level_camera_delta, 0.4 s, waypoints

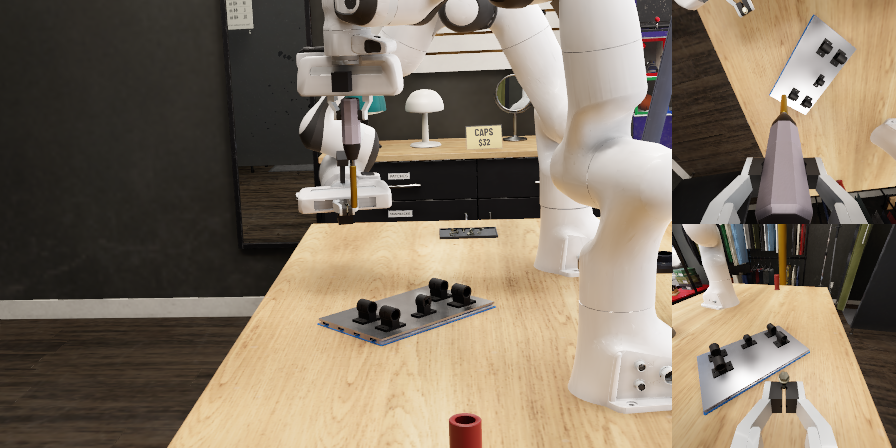R 1 425 2045, 7 18 -98, -100 1 -7, 3. L 17 203 1864, 0 100 0, 94 1 -34, 33. Camera 600, -1 22 98, 100 5 0

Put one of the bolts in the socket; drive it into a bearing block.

R501500458501502501497 L503502596500509500490
